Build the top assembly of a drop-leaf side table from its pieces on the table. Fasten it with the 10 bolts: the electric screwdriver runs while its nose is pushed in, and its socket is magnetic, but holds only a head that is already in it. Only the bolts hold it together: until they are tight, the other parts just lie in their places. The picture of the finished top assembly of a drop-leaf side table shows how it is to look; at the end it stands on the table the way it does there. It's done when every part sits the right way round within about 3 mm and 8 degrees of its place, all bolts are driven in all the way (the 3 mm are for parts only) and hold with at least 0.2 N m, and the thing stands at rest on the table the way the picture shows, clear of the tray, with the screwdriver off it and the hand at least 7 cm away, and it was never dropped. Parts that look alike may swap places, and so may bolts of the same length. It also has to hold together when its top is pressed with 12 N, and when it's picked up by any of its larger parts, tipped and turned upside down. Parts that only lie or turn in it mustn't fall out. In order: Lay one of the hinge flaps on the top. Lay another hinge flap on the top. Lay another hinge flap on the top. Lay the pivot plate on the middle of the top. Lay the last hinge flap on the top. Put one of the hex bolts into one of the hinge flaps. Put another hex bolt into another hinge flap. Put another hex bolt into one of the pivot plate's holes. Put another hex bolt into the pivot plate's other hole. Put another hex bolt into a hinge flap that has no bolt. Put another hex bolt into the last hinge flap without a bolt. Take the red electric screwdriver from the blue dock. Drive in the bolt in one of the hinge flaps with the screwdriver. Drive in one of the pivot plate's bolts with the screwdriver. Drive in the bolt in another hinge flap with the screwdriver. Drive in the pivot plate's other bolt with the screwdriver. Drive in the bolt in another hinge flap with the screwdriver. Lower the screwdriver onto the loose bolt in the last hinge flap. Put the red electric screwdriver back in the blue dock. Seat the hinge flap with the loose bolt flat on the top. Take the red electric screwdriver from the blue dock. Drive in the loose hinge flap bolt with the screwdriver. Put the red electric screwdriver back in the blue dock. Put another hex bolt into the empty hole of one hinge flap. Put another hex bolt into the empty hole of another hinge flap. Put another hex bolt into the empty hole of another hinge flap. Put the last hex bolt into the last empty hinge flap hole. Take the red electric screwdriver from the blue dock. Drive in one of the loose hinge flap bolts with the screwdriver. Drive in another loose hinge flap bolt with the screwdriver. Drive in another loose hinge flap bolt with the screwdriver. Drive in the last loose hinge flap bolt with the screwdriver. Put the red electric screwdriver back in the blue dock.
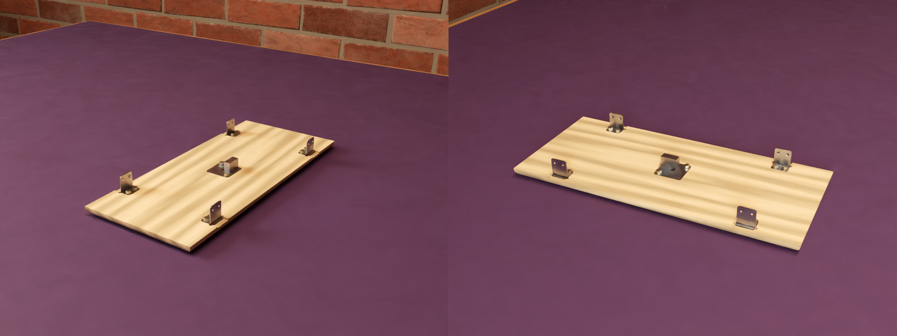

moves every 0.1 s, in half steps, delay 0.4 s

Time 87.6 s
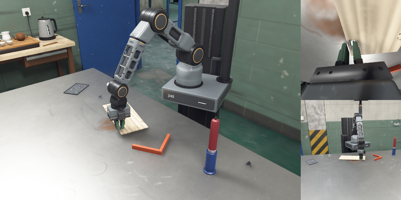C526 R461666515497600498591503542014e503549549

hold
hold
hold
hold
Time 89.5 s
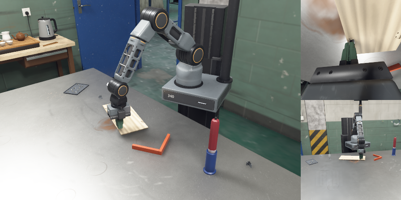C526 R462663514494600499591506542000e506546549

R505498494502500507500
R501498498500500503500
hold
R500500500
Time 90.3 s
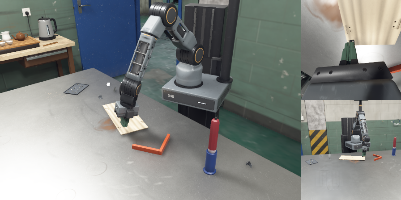C526 R467659510479598503588518544000e513543547

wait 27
R497502503
R491504508
R482508516
R475510524
R476518527
R479524522
R488522511
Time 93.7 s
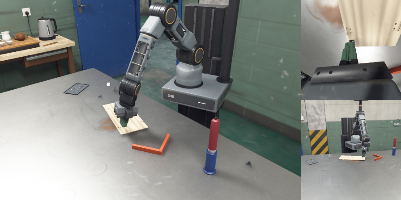C526 R465660511479598503588518544000e512543547

R497516503500502500500
R500510500
R500506500500500500500
hold
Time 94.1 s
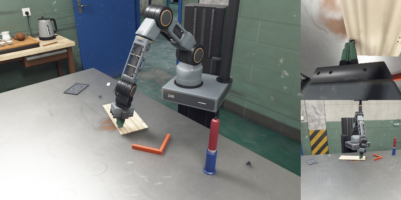C526 R460664516479598503588518544000e508546548

hold
hold
hold
hold
hold
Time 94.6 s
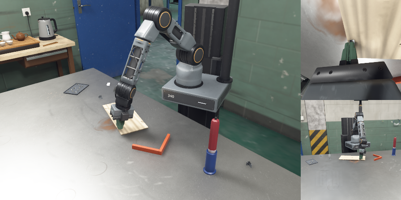C526 R460666516479598503588518544000e507547547

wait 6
R503502500
R506502499
hold
R505502497
R505502494
R505502494
R504502495498500493500
R503504497497500487500
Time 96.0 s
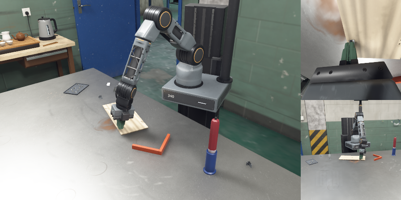C526 R461666516479598503588518543000e507547547

R500504500498500483500
R500504500497500482500
R500504500497500482500
R503504500497500485500
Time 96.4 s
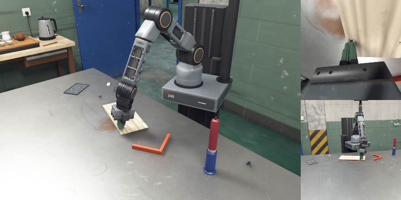C526 R462666515482598502589516543000e507547547

R503504500498500490500
R503504500501500496514
R503504500501500498511
hold
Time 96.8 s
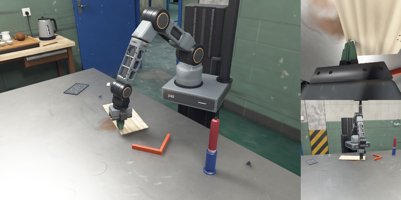C526 R461666515494600500590505543000e504549548

hold
hold
R500498500
hold
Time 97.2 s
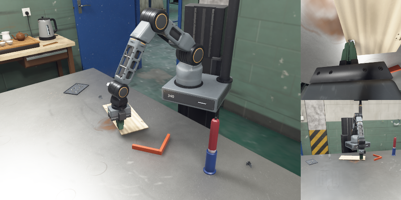C526 R462666515497600500590503543005e503549548

hold
hold
hold
hold
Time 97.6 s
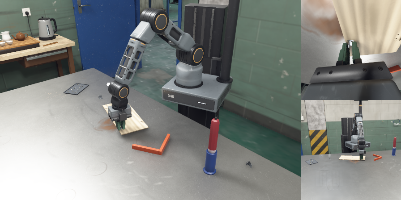C526 R462666515497600500590503543011e503549548

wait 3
R500498500
R500494500501500498500
R500484500500500497500
R500474497500500497500
R502468494500500497500
R506468489500500497500
R507474485
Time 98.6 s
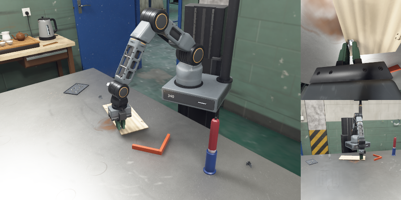C526 R462666515498600500590502543011e504549549

R507486485501500498500
R505494491
hold
hold
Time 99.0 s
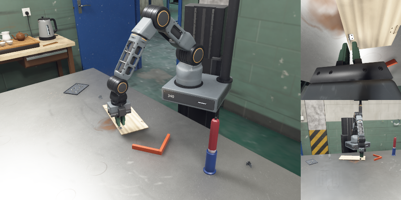C526 R463659513500600500590500543011e507545550

hold
hold
hold
hold
